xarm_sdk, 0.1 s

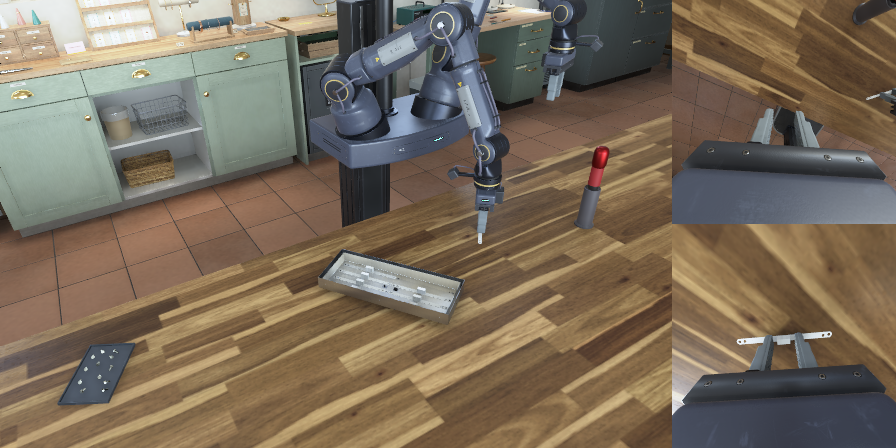R 466 -20 15, 0 0 -100, -71 71 0, 30. L 343 342 272, 0 0 -100, 34 -94 0, 30. Base. Camera 1269 -883 742, -75 39 -53, 49 87 -6
right.set_servo_cartesian([466.1, -19.8, 15.4, -180.0, -0.2, -135.1])
right.set_gripper_position(235)
left.set_servo_cartesian([343.1, 341.5, 272.1, 179.9, 0.1, 20.1])
left.set_gripper_position(235)
base.move(0.0, 0.0, 0.0)

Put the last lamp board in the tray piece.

right.set_servo_cartesian([466.1, -19.8, 15.8, -180.0, -0.2, -135.1])
right.set_gripper_position(204)
left.set_servo_cartesian([343.1, 341.6, 272.1, 179.9, 0.1, 20.1])
